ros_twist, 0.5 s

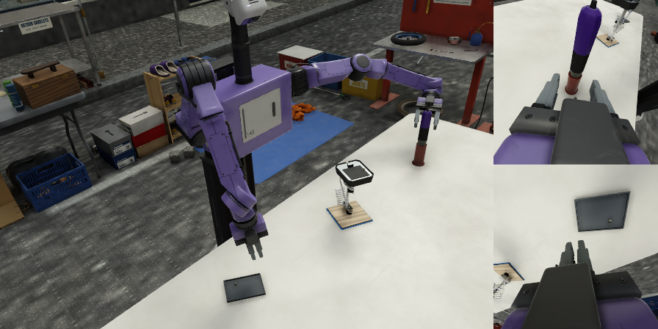R 444 -347 856, 8 11 -99, -48 -87 -14, 11. L 475 572 904, 36 -84 -41, -92 -40 0, 60. Base. Camera 1079 -856 1700, -65 52 -55, 67 74 -9

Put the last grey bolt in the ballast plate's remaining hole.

right_twist: {linear: {x: -0.022, y: -0.103, z: -0.073}, angular: {x: -0.19, y: 0.00, z: -0.32}}
right_gripper: {position: 0.011}
left_twist: {linear: {x: 0.000, y: 0.000, z: 0.000}, angular: {x: 0.00, y: 0.00, z: 0.00}}
left_gripper: {position: 0.060}
cmd_vel: {linear: {x: 0.000, y: 0.000}, angular: {z: 0.000}}
